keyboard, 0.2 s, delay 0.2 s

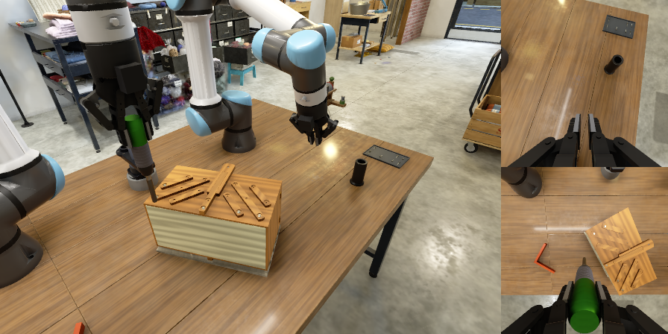R -208 224 445, 0 100 0, 70 0 72, 31. L 170 386 701, 22 92 31, 86 -3 -50, 10. Camera 619, -1 57 82, 100 3 0

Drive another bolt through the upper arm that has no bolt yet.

R> x10 L> d30 f12 w20 q12 j2
